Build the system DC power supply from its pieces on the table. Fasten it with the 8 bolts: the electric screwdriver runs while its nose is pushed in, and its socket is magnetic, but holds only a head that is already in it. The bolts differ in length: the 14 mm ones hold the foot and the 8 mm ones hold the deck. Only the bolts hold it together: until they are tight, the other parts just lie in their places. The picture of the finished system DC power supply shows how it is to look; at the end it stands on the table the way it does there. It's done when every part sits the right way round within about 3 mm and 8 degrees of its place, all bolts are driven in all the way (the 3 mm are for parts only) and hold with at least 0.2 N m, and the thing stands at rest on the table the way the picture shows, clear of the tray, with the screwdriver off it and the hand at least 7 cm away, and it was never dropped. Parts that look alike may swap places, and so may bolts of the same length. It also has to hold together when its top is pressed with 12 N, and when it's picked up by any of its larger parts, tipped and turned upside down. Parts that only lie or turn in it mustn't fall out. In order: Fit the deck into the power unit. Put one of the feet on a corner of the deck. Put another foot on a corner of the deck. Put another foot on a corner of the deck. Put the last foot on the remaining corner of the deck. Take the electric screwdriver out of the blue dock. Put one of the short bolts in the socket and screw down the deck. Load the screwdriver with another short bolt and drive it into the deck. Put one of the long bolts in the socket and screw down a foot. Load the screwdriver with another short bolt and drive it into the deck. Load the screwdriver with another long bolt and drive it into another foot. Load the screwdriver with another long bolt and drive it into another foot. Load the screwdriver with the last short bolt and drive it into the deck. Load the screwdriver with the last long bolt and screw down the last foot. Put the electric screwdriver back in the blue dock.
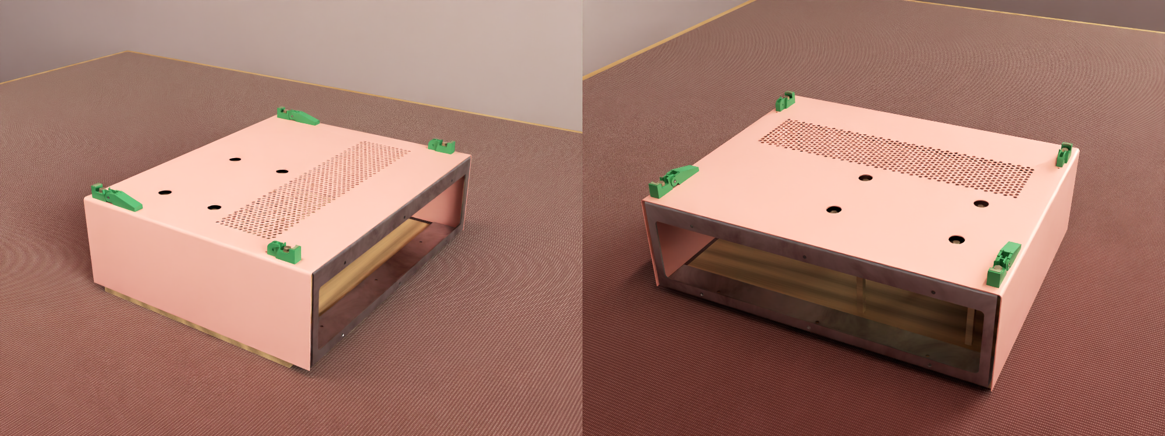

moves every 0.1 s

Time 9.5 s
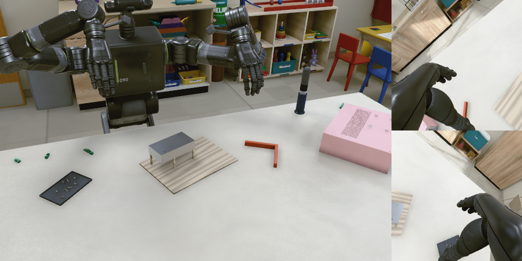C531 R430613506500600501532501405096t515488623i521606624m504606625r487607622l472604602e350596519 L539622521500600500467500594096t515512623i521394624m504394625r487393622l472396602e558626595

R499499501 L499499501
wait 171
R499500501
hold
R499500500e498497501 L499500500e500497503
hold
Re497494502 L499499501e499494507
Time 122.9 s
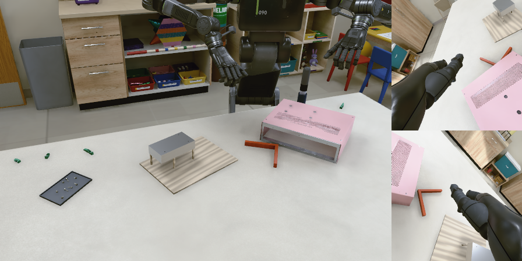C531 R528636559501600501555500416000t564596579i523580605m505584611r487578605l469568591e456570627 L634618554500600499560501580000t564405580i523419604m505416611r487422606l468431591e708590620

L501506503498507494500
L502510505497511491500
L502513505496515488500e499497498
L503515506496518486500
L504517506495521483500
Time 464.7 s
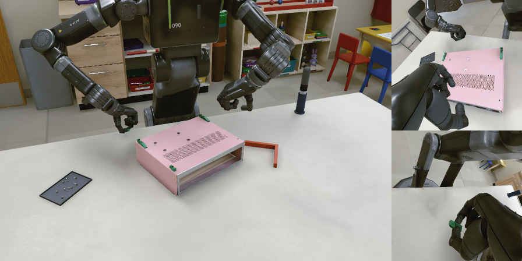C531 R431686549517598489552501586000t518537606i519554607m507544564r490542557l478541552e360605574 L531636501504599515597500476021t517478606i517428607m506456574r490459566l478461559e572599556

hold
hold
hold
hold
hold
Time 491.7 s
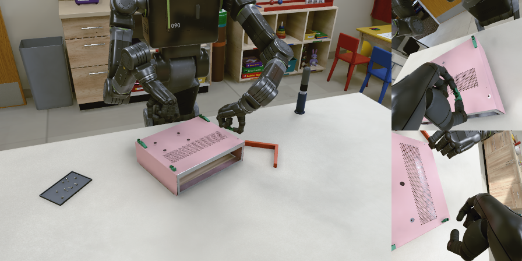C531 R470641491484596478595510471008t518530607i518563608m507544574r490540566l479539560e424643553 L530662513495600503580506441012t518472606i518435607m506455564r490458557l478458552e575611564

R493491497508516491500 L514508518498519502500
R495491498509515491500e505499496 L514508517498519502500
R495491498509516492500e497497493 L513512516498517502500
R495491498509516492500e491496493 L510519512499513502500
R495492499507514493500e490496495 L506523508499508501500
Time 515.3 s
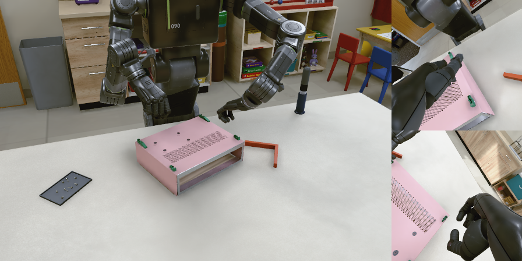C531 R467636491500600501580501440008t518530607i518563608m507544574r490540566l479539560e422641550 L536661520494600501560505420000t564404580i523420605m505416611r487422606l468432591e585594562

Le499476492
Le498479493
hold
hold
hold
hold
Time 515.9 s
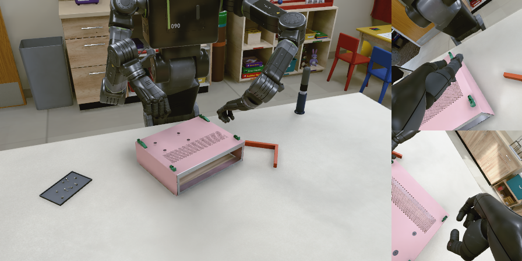C531 R467636491500600501580501440008t518530607i518563608m507544574r490540566l479539560e422641550 L536661520494600501560505420000t564404580i523420605m505416611r487422606l468432591e584586559

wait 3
L502494501
L506482502
L512468503
L517455503e517474508
Re498498500 L519448503
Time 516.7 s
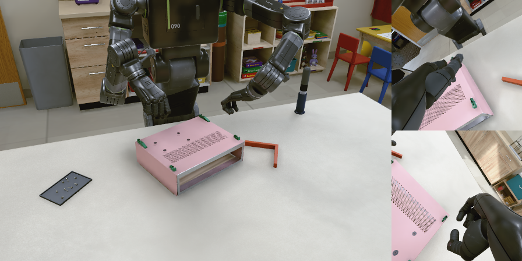C531 R467636491500600501580501440008t518530607i518563608m507544574r490540566l479539560e422642550 L540650520494600501560505420000t564404580i523420605m505416611r487422606l468432591e589580562

L518445502500500500500
L517444500
L518447501
L518450502
L515460503e506481507
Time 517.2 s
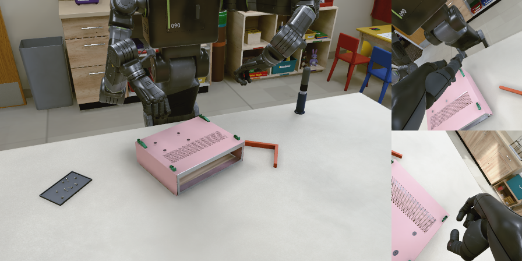C531 R467636491500600501580501440008t518530607i518563608m507544574r490540566l479539560e421641550 L550623521493600501560505420000t564404580i523420605m505416611r487422606l468432591e595566567

L510474503
L505486502
L501496501
hold
hold
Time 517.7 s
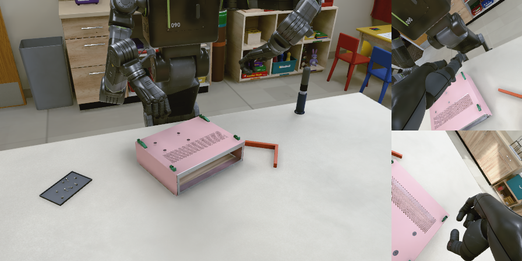C531 R468636491500600501580501440008t518530607i518563608m507544574r490540566l479539560e421641550 L553616521493600501560505420000t564404580i523420605m505416611r487422606l468432591e596562568

hold
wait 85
L500499501500499500500
L501501501500495500500
L503503501500490500500
L504504502500485500500
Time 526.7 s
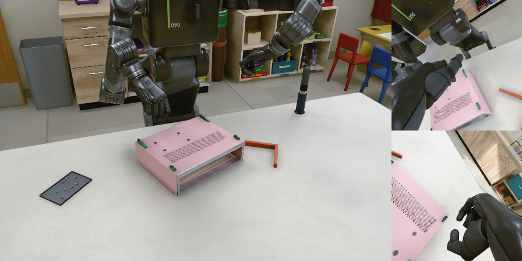C531 R467636491500600501580501440008t518530607i518563608m507544574r490540566l479539560e421641550 L553617521494600501567505426000t564404580i523420605m505416611r487422606l468432591e597563569

L505504502500482500500
L505505502501481500500e511500513
L505505501501481500500
L504505501500481499500
L503504501500481499500
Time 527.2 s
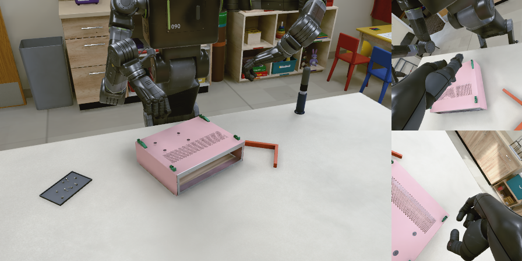C531 R468636491500600501580501440008t518530607i518563608m507544574r490540566l479539560e422641550 L556620521495600500588505453000t564404580i523420605m505416611r487422606l468432591e603564576

L504505501500481500500
L505505501500481500500
L505505501500480500500
L504505502500481500500e510499516
L504505502500481500500
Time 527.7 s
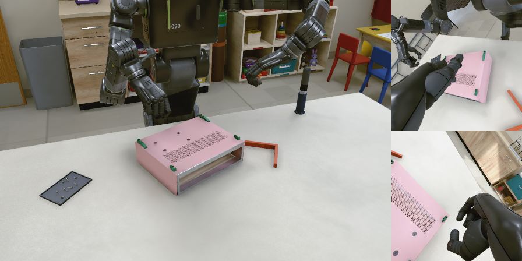C531 R468636491500600501580501440008t518530607i518563608m507544574r490540566l479539560e422641550 L558623521495600499599505486000t564404580i523420605m505416611r487422606l468432591e609565585

L504505501500481500500
L504506501501481500500
L503505502501481500500
L503505502500481499500e507497516
L504505501500480499500
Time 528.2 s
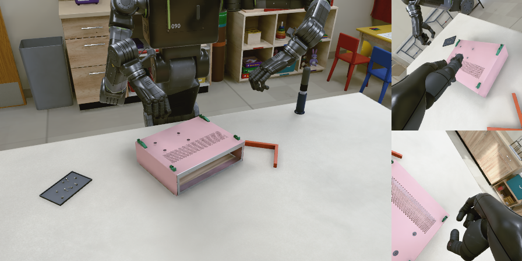C531 R468636491500600501580501440008t518530607i518563608m507544574r490540566l479539560e422641550 L561626521496600498598504520000t564404580i523420605m505416611r487422606l468432591e613565593

L504504501500481500500
L504504501500481500500
L505505501500481499500
L505505501500481499500e504494512
L504504502500481500500
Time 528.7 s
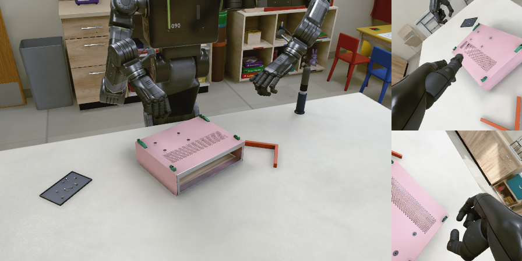C531 R468635491500600501580501440008t518530607i518563608m507544574r490540566l479539560e422641550 L563629521498600498585503552000t564404580i523420605m505416611r487422606l468432591e616564600

L503504501500480500500
L503506502501481499500
L503505502501481499500
L504505502500481499500
L504505502500480500500
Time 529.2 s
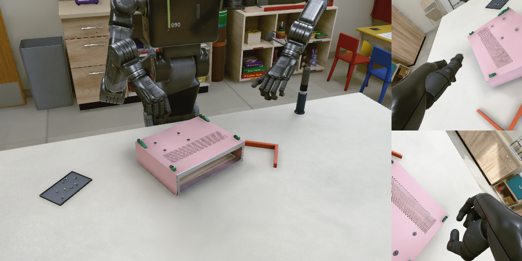C531 R468636491500600501580501440008t518530607i518563608m507544574r490540566l479539560e421641550 L566633522499600499563501578000t564404580i523420605m505416611r487422606l468432591e617561605

L504505502500480500500
L504505501500481500500
L504505501501482499500
L503504501501483499500
L502503501500486500500
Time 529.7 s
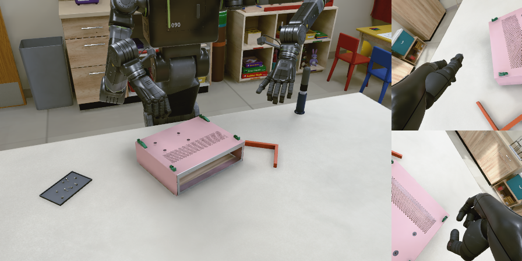C531 R468636491500600501580501440008t518530607i518563608m507544574r490540566l479539560e421641550 L568636522500600500535500594000t564404580i523420605m505416611r487422606l468432591e617559606

L502502501500490500500
L500500501500495500500
hold
hold
hold
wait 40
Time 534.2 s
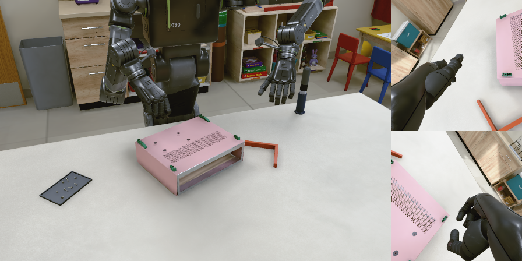C531 R468636491500600501580501440008t518530607i518563608m507544574r490540566l479539560e421641550 L569636522500600500529500596000t564404580i523420605m505416611r487422606l468432591e617560606

Le501506502
Le503516505
Le503523507
Re500501499 Le503524506
Le502525506
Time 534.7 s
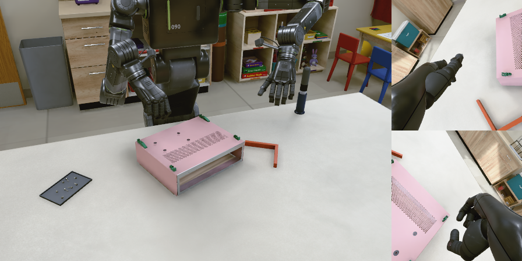C531 R468636491500600501580501440008t518530607i518563608m507544574r490540566l479539560e422642550 L569636522500600500529500596000t564404580i523420605m505416611r487422606l468432591e618568609

Re499496502 Le501522505
L499501501e500524505
Le499521505
Le499523504
Le498523503
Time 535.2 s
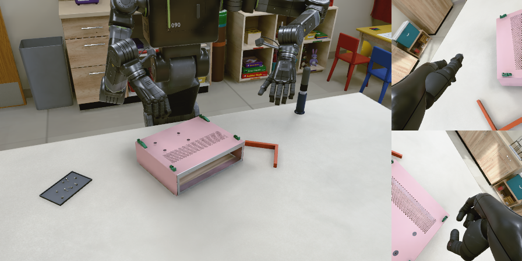C531 R468636491500600501580501440008t518530607i518563608m507544574r490540566l479539560e421641550 L569636522500600500529500596000t564404580i523420605m505416611r487422606l468432591e618580611

Le497523503
Le496523503
Le496524502
Le495525502
Le493526501
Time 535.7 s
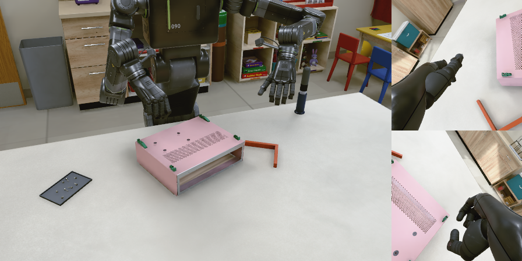C531 R468636491500600501580501440008t518530607i518563608m507544574r490540566l479539560e421641550 L569636522500600500529500596000t564404580i523420605m505416611r487422606l468432591e617592613

Le491526501
Le490528500
Le488529500
Le486531499
Le483532498
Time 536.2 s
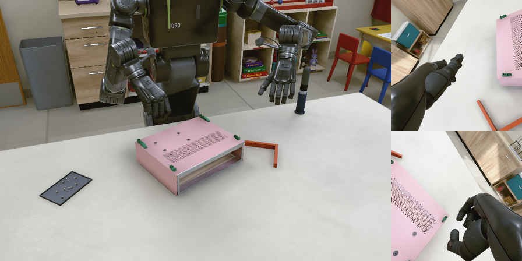C531 R468636491500600501580501440008t518530607i518563608m507544574r490540566l479539560e421641550 L569636522500600499529501596000t564404580i523420605m505416611r487422606l468432591e611606613

Le480534496
Le477534494
Le477531494
hold
hold
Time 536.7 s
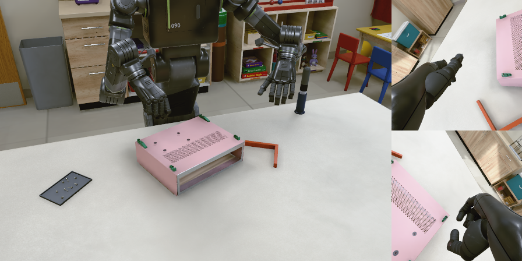C531 R468636491500600501580501440008t518530607i518563608m507544574r490540566l479539560e421641550 L569636522500600500529501596000t564404580i523420605m505416611r487422606l468432591e601621611

hold
hold
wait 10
Rt500501500 L504499502499499501500
R500499501t500504498i500496498r500500499l500500499e496499499 L515500506498497504500
R501499502t500508496i501492496m500500497r500500497l500500497 L528501512496494509500e505500532
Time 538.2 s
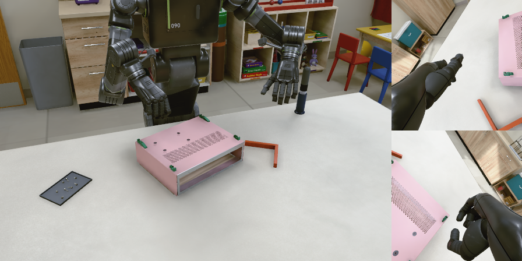C531 R468636491500600501580501440005t518532606i518562607m507544574r490540566l479539559e421641550 L573636523496600498526503596000t564404580i523420605m505416611r487422606l468432591e602621613

R501498502t501514493i502487493l501500497 L539501518494492512500
Rt502515492i503486493m500500497r500500497 L545501522493491514500
Rt502510495i502491496m500500497r500500497l501501498 L547502526493490515500
Rt501506498i501495499m500500497r500500497l500500498 L546503528493490516500e495500547
Rt499494504i498506505m500500503r500500502l500500502 L544504530494490515500
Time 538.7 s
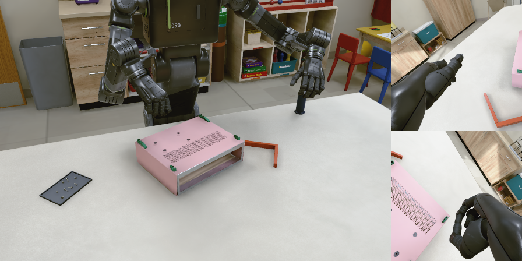C531 R468635491500600501580501440000t519542603i521553604m507544568r490540561l479540555e421641550 L595637535472594482507520598000t564404580i523420605m505416611r487422606l468432591e603619638

Rt499493504m499500506r500499503l500499503 L543505532494490515500
Rr500500502l500499503 L543506534493490515500
Rr500500502l500500502 L541506537493491516500
L540507541494491516500
L537507543494491515500
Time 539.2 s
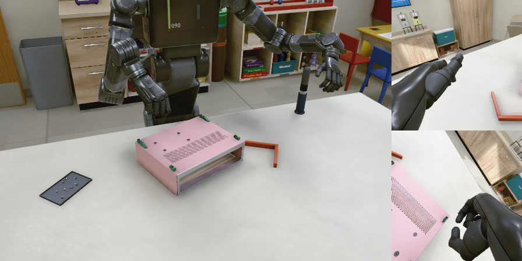C531 R468635491500600501580501440001t518535607i518559608m506544575r490540565l479539559e421641550 L616640554452580465483531594000t564404580i523420605m505416611r487422606l468432591e594624653

Rr500501501 L536507543493490515500
L533507543493490516500
L530508544494491516500
L527509545494491516500
L525507544494491516500
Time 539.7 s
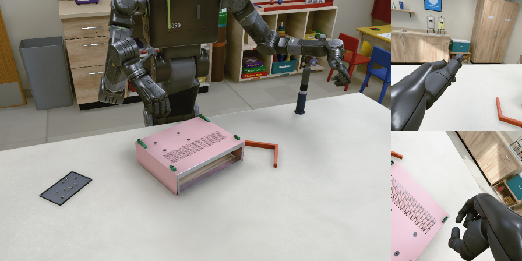C531 R468635491500600501580501440002t518534607i518559608m506544575r490540566l479539559e421641550 L633643577441560445457534584000t564404580i523420605m505416611r487422606l468432591e586629659

L522506544493491516500
L519507545493491516500
L516508546494491516500
L514507545494491516500
L512507545493491516500
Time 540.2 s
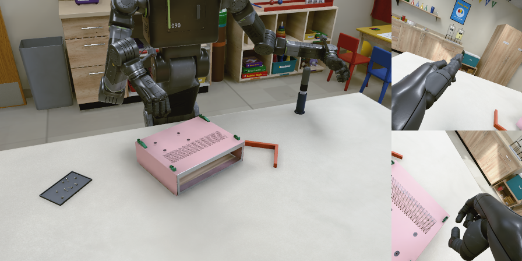C531 R468635491500600501580501440002t518534607i518559608m506544575r490540566l479539559e421641550 L642646600439535429435529570000t564404580i523420605m505416611r487422606l468432591e582629663

L507507544493491515500
L503507544493491516500
L499506542493491516500
L497505540493491516500
L494505539494491515500e487499513
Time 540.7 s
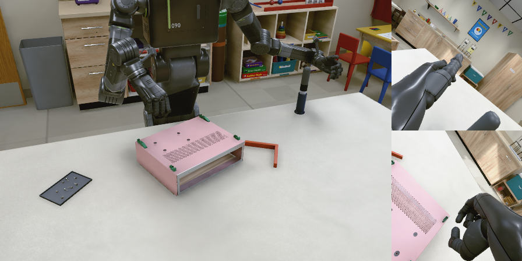C531 R468635491500600501580501440002t518534607i518559608m506544575r490540566l479539559e421641550 L644648622446508416418517554000t564404580i523420605m505416611r487422606l468432591e578630667

L492504534494492513500
L491503526495494511500
L493502516496496508500
L497500506
L499499501
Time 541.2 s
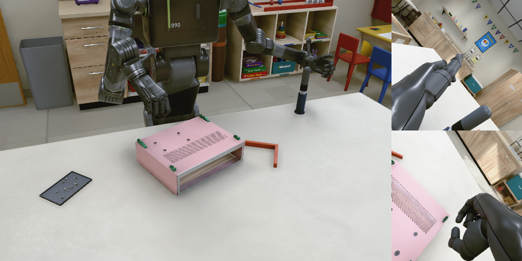C531 R468635492500600501580501440002t518534607i518559608m506544575r490540566l479539559e420641550 L641649632453495412412508546000t564404580i523420605m505416611r487422606l468432591e572630671

hold
hold
hold
R499500499500501500500
hold
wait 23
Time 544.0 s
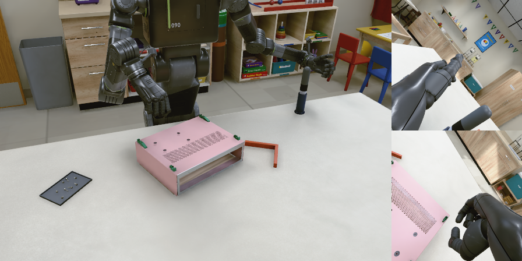C531 R468635492500600501580501439002t518535607i518559608m506544575r490540566l479539559e421641550 L641649632453495412412508547000t564404580i523420605m505416611r487422606l468432591e572630671

L498499496
L492498487
L486498476501499500500
L481497468
L480497464
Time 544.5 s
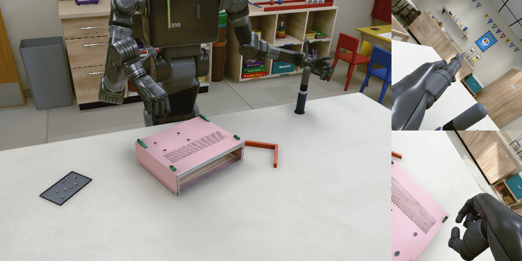C531 R468635492500600501580501439002t518535607i518559608m506544575r490540566l479539559e421641550 L635649623454496412412508546000t564404580i523420605m505416611r487422606l468432591e564634670

L480497464
L482497466e479509497
L481498470
L480499476
L479499482
